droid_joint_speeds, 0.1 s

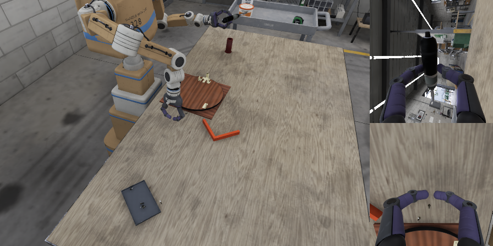R joints 99 33 -127 89 -64 3 -28, 412 -347 26, -2 -14 -99, -99 11 0, 9, tips 0 -13 130, 0 12 130. L joints -8 22 21 107 -25 16 33, 486 374 248, 91 -29 29, 26 -14 -95, 23, tips 0 18 145, 0 -22 146. Torso joints 464. Base. Camera 758 -1078 824, -25 65 -71, 93 36 1

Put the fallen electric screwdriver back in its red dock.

[0.00, 0.00, 0.00, 0.00, 0.00, 0.00, 0.00, 0.93, 0.000, 0.000, 0.000, 0.000, 0.000, 0.000, -0.01, -0.37, 0.10, 0.32, 0.11, -0.53, 0.63, 0.93, 0.000, 0.000, 0.000, 0.000, 0.000, 0.000, 0.000, 0.000, 0.000, 0.00]
